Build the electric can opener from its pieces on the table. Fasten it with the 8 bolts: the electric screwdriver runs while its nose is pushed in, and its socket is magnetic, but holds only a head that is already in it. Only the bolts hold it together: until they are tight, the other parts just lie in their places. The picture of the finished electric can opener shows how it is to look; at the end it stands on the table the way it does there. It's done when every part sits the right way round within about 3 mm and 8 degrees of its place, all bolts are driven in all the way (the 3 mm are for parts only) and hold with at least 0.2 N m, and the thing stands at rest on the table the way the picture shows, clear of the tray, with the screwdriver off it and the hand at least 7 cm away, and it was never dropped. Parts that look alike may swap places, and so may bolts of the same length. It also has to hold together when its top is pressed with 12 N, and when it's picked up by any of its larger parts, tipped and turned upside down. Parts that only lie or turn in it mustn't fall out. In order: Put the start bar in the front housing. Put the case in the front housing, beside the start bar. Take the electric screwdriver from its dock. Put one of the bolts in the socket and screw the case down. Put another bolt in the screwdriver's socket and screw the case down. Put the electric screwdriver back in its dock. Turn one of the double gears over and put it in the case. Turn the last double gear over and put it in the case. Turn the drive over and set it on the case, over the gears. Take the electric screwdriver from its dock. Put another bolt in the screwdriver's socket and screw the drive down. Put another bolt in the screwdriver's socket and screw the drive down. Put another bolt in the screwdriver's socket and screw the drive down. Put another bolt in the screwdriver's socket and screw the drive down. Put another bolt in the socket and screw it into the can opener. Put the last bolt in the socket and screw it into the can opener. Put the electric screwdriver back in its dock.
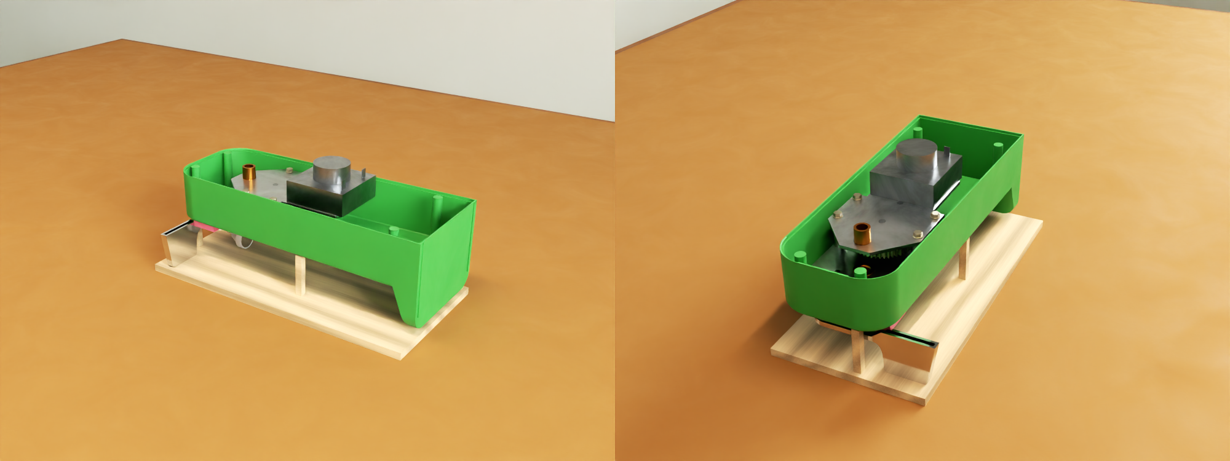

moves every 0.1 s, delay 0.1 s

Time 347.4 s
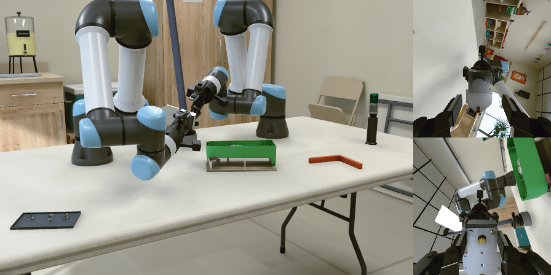C512 R485559613536472589483592535051 L487552629464529411518409463068

R501499500501500501500
hold
R500499500501500501500 L501501499
hold
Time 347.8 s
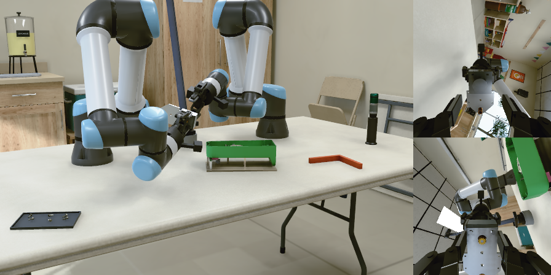C512 R485560613536472589482592536051 L488553629464528411518409463068

hold
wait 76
L499501498
L496505491
L493508486500499500500
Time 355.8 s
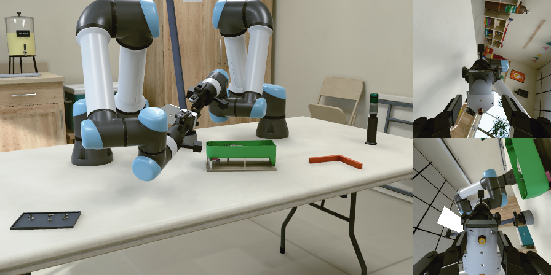C512 R485560613536472589482591536051 L487553628464528411518409463068

L493508484
L494506485
L495505488
L496503492
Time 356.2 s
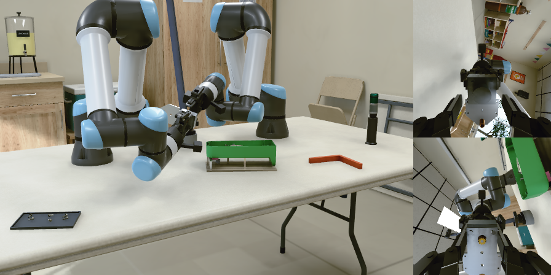C512 R485560613536472589482591536051 L484557621465529411519409463068

L498502496
L499500499500500500460
L500499500500500500460
L500500500500500500460
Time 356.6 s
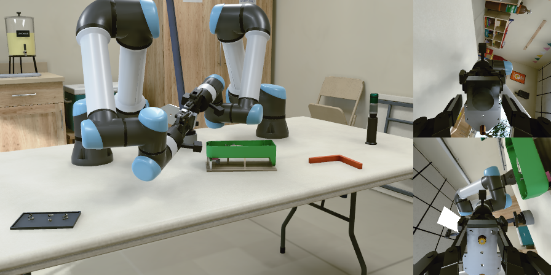C512 R485560613536472589482591536051 L484557620465529411519409463058

L500501500500500500490
L500500500500500500490
L500500500500500500490
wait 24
R500499500501500500521
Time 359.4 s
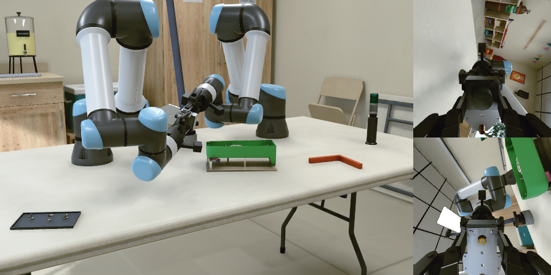C512 R485560613536472589482591536051 L484557620465528411519409464050

hold
hold
hold
hold
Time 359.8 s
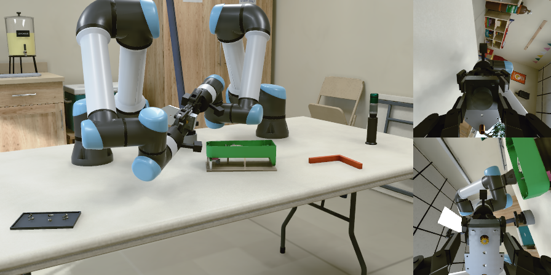C512 R485559613536471589482591537073 L484558620465529411518409463050

hold
hold
R496502493 L504497507500500500500
R491506483499500500500 L510496515502500499500
R483510473495499501500 L521500518511498494500
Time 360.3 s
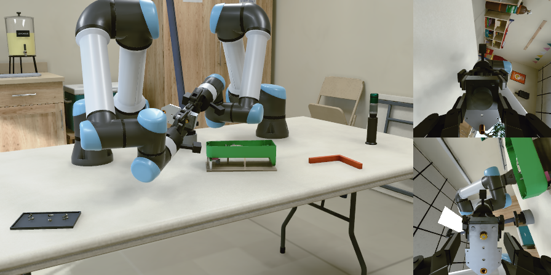C512 R483561610537472589482591536073 L486557623465530411518409462050

R475514467490496504500 L533508516521496489500
R468516462484495507500 L541513516528495486500
R465517462481495510500 L542515517531495486500
R463518461478496513500 L543514518533496486500
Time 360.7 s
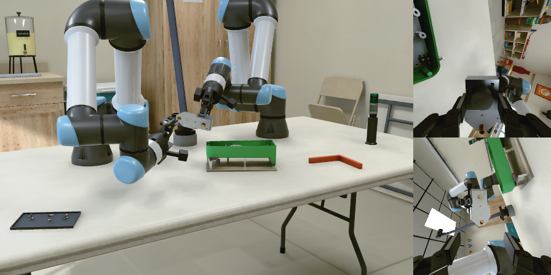C512 R470567594533494594471595516073 L501562629478566428506427432050

R464519462477497514460 L543515517533496487500
R465518462477499515460 L542513516533496489500
R464518461476501517460 L543512517534497490500
R464518461476504518465 L541511517533498492500
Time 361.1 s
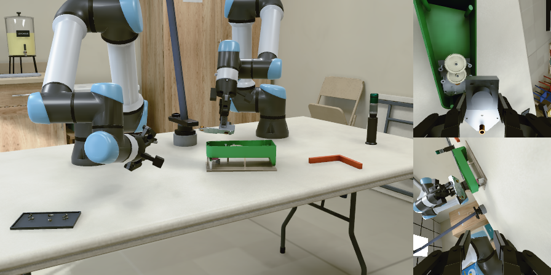C512 R454575576529533590451586484031 L520570637495595469501469405050

R465518462476506519500 L537512514529498494500
R464518461475508520500 L527515509521498496500
R463517462474510520500 L514517504511499498500
R462517462475512520500 L504512501504500498500
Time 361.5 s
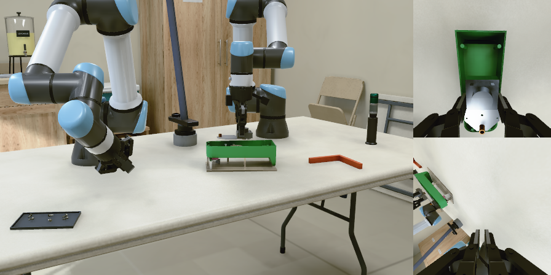C512 R439583559524569568427559466008 L532576642500600500503500400050

R463516460475514520500 L501505500
R463517459474516519500
R462517460473518519500
R464516462474519517500
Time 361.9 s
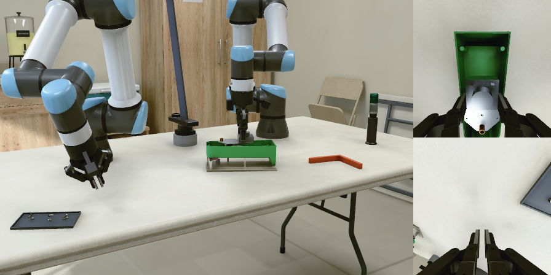C512 R422590542514593533407524472008 L532578642501600501503501400050

R468514463475519515500
R475511470479516512500
R482508480485512509500
R490504489491507505500
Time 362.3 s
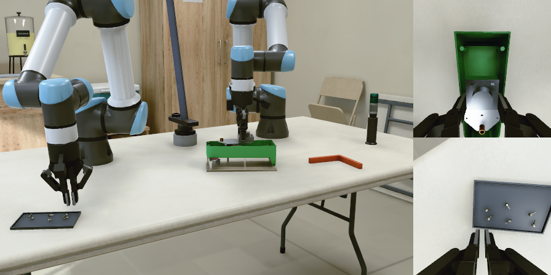C512 R411595529502600504400502492008 L532578642501600501503501400050

R496502496495503502500
hold
hold
hold
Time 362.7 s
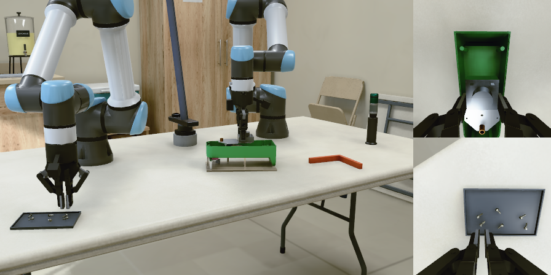C512 R410596528500600499400500494008 L532578642501600501503501400050

hold
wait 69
L499500500
L499501500
L500502500
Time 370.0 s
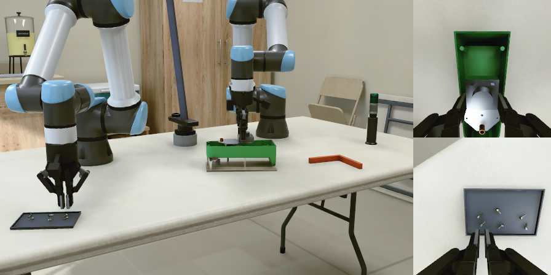C512 R410596528500600499400500494008 L532578642501600501503501400050

L500502500
L500502500
L500502500
L500502500
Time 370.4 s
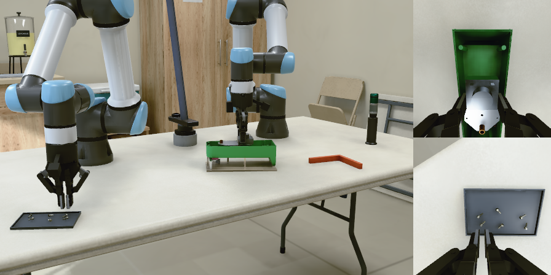C512 R410596528500600499400500494008 L532580642501600501503501400050

L500501500
hold
L499498500
L498498500
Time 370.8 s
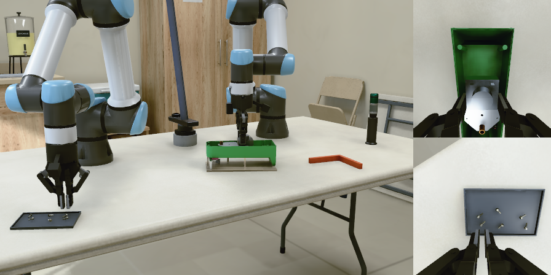C512 R410596528500600499400500494008 L532581642501600501503501400050

L498498500
L499499500
hold
L500500500
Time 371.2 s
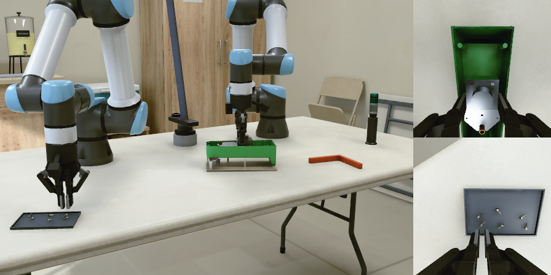C512 R410596528500600499400500494008 L531581642501600501503501400050

hold
L500500500
hold
hold
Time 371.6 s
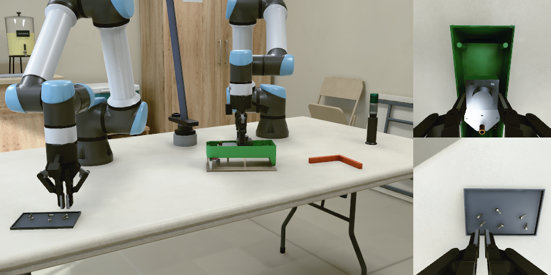C512 R410596528500600499400500494008 L531582642501600501503501400050

L499498500
hold
L499498499
hold
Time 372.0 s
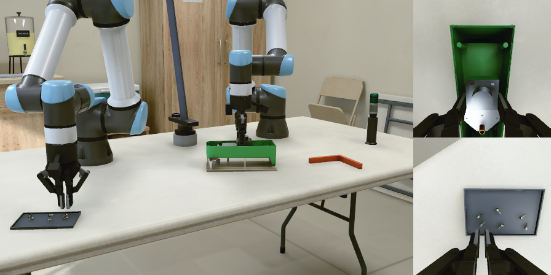C512 R410596528500600499400500494008 L531582642502600501503501400050

L500498499
hold
L501499500
L500499500
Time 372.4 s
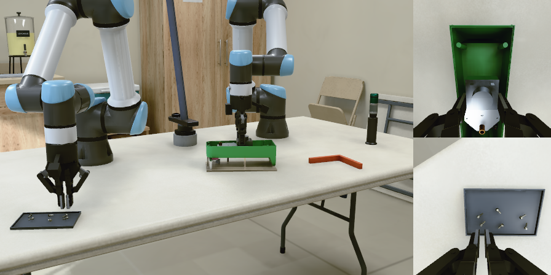C512 R410596528500600499400500494008 L531582642501600501502501400050

hold
hold
hold
hold
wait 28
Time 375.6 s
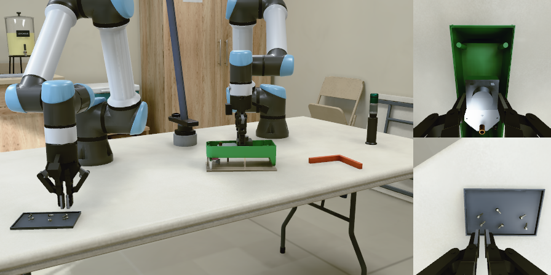C512 R410596528500600499400500494008 L531582642502600501503501400050

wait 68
L500499500500500500514
R498500497500494500500 L500499500500500500508
R495500494500486500500
R491500492500477500500
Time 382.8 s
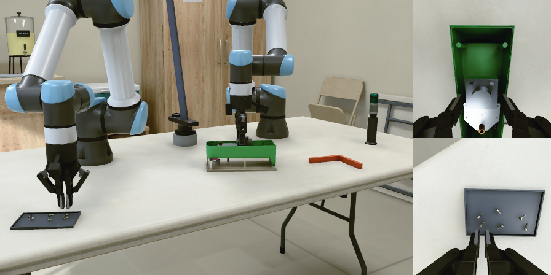C512 R409596527500600499401500488008 L531581642502600501503501400057

R487500489500470500500 L500500500
R485500488500468500500 L500494500
R486500488500469500500 L500486500
R490500490500475501500 L503476501
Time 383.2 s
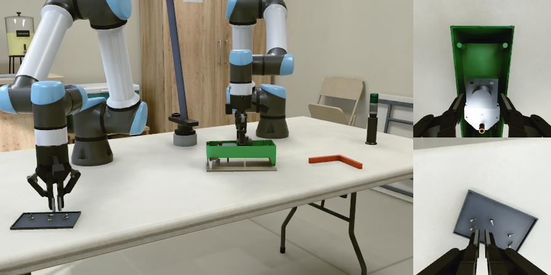C512 R404596522500600499415500447008 L531580642501600501503501400058

R492501493500482501500 L508470504
R495500497500490500500 L520471511500501501500
R498500499 L534479519
L543484524500502500500
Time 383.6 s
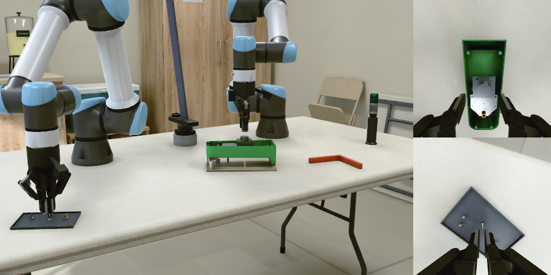C512 R401596519500600500430500428008 L537568645501600500502500400058

R501500500 L544486525
L545487526501502499500
L546487526501502499500
L547487526
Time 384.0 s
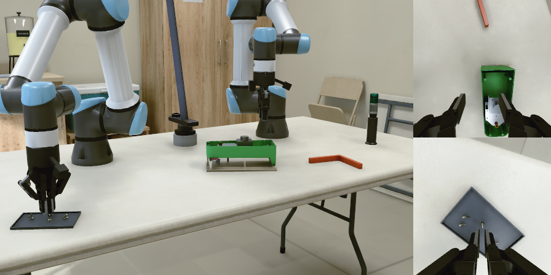C512 R401596519500600500430500429008 L557562656500600500499500400058

L547487527501502500500
L547487526
L547486525501502499494
L546488525
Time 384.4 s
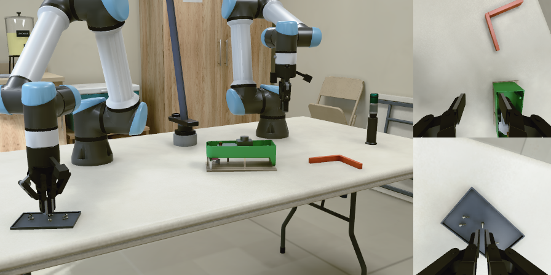C512 R401596519500600500430500429008 L577556668500600500496500400058

L547489525501502499500
L547491524501502499504
L547492525
L547493525501502499500
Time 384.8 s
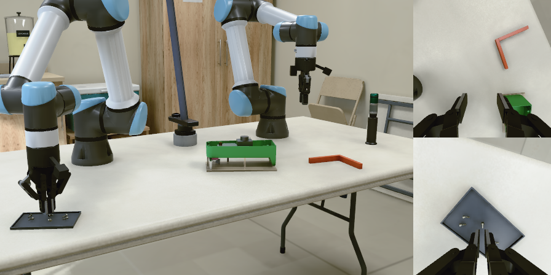C512 R401596519500600500430500429008 L597551679500600500494500400052

L547493525
L547494526501502499500
L546495526
L546497526501501499500
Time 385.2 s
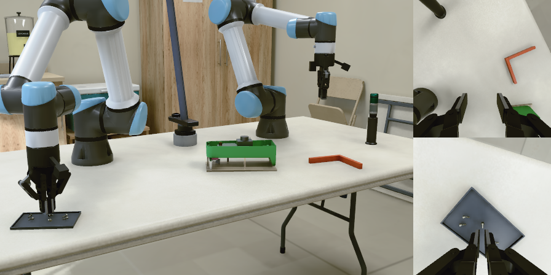C512 R401596519500600500430500429008 L617548691500600500491500400052

L546498526501502499500
L547499526
L548500526501502499500
L549500527
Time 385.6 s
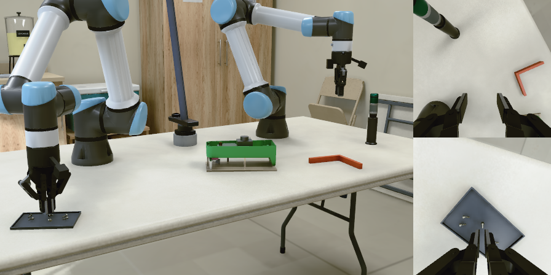C512 R401596519500600500430500429008 L637548702500600500488500401052

L549499528500502499500
L548499528
L547500527501502500500
L545499524
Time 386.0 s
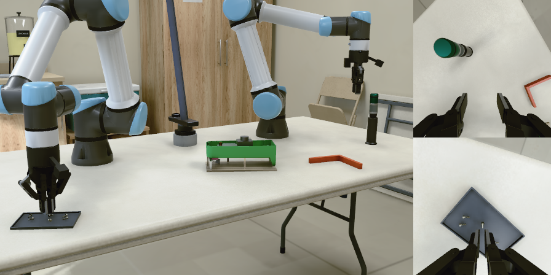C512 R401596519500600500430500429008 L657547714500600500486500401052

L542499522501501499500
L534499517
L525500512500501499500
L514501507
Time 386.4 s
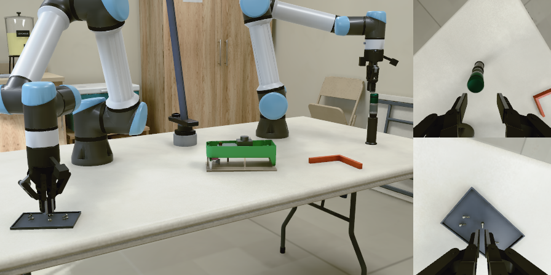C512 R401596519500600500430500429008 L674547723500600501484501401052

hold
hold
hold
hold
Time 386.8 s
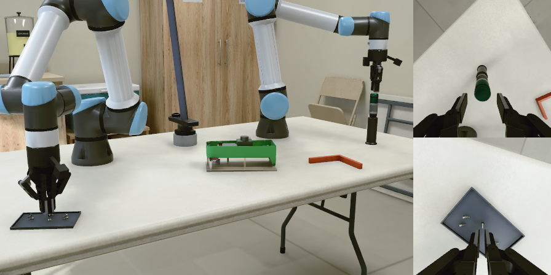C512 R401596519500600500430500429008 L676547724501600500483501401052

hold
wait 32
R499502500 L500504500
R498505500 L500513500
R498508500 L500521499
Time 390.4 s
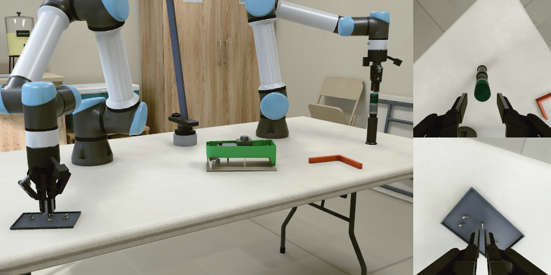C512 R401596519500600500430500429008 L676548724501600501483501401052

R499508500 L500524499
R500507501 L500523500
R500505501 L500521500
R500504500500500500503 L500516500
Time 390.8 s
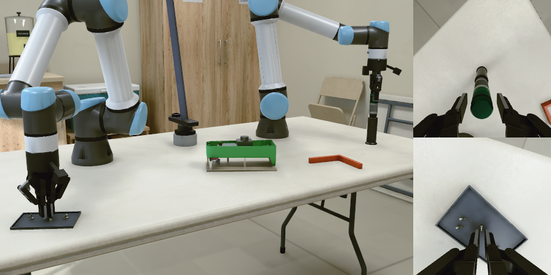C512 R400599520500600500430500429008 L676558724500600501483501401052

R500502500500500500503 L500508500
R500501500500500500496 L500501500500500500460
L500500500500500500460
R501500499 L500500500500500500460
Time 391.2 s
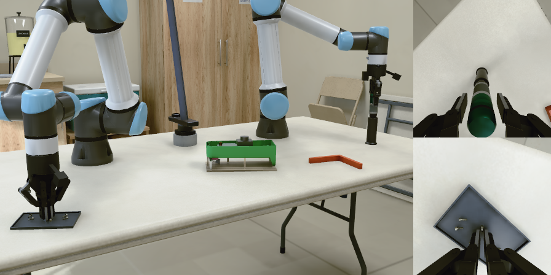C512 R400600520500600500430500429006 L676561724500600501483501401038

L500500500500500500490
L500500500500500500490
L500500500500500500490
R501500499
R501501499
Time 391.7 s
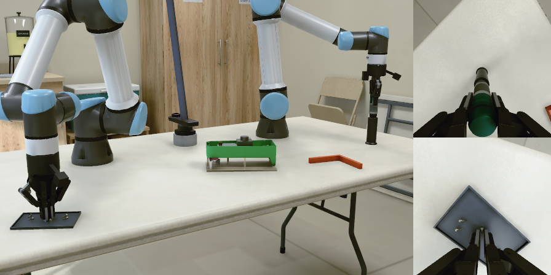C512 R401600519500600500430500429006 L676561724501600501483501401033

R501501499
hold
hold
hold
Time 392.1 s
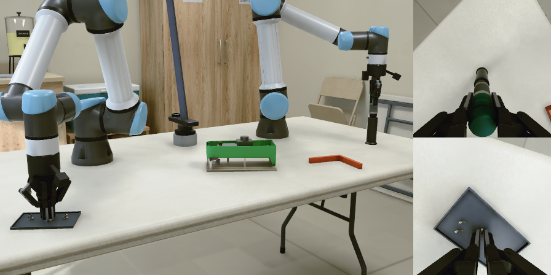C512 R401601519500600500430500429006 L676561724501600501483501401033

hold
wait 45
R500500500500500500495 L500498500
L499489500
L499477501
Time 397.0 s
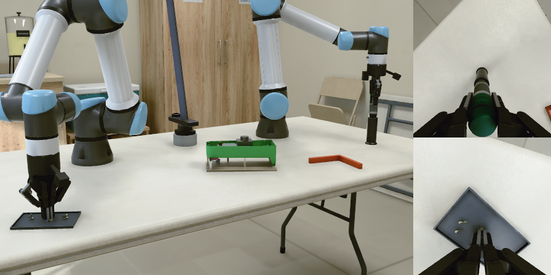C512 R401600519500600500430500429002 L676560724500600501483501401033

L500464500
L500458499
L500455499
L499455500
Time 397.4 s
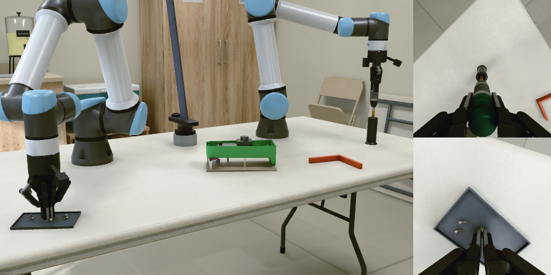C512 R401601519500600500430500429002 L676543724501600501483501401033

L495459497500502500500
L488464492500503500500
L473478484500506500500
L459492477500509501500
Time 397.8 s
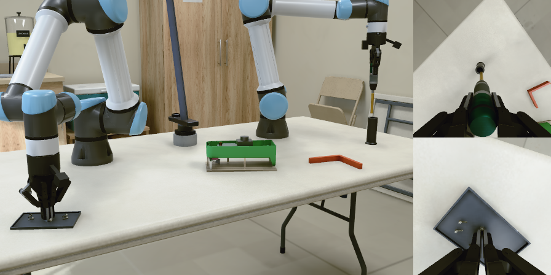C512 R401601519500600500430500429002 L669528720501600501478501402033

L454498474500511500500
L454498472500511500500
L453498472500511501500
L452498472500511501500
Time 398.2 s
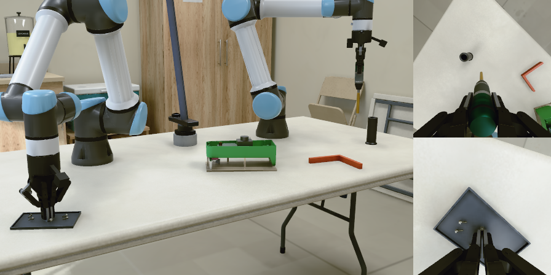C512 R401601519500600500430500429002 L649528708501600501463502407033

L452499472499511500500
L453499472499510500500
L453499472499511501500
L452499472500511501500
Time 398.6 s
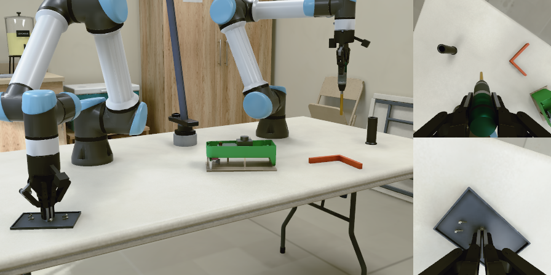C512 R401601519500600500430500429002 L628528695502600501448502415033

L454498473500511501500
L454498473499511501500
L454499473499510501500
L454498473499510501500
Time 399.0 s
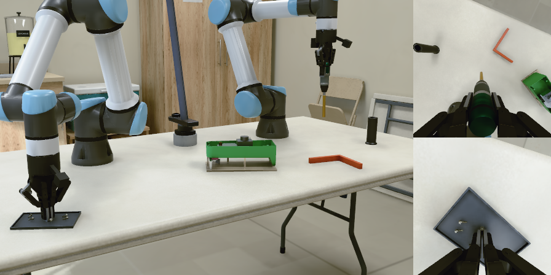C512 R401601519500600500430500429002 L608527684502600501435502424033

L453498473499511501500
L454498473499511501500
L454500472500511501500
L454500471500511501500
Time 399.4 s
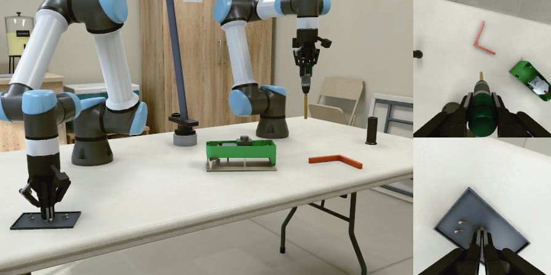C512 R401601519500600500430500429002 L588527672502600501423502436033

L454500471499511501500
L454500472499511501500
L453500472500511501500
L454499472500510501500
